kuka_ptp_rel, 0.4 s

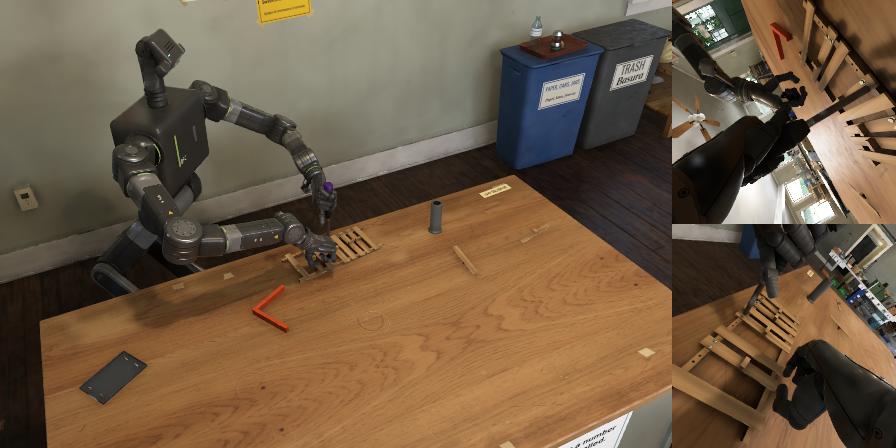R joints 75 41 -91 86 77 -40 -1, 546 -134 803, -1 0 -100, 68 74 0, 3, tips 18 34 106, 18 60 107, 6 43 75, -10 40 66, -21 39 59. L joints 51 33 -62 101 -143 25 117, 580 12 918, 94 -16 -30, 19 98 7, 0, tips 63 -97 79, 21 -29 72, 5 -27 62, -12 -25 57, -29 -45 74. Torso joints 277. Base. Camera 1017 -1468 2001, -24 77 -59, 96 27 -5

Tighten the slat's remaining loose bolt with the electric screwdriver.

R: GRIP(3.4)
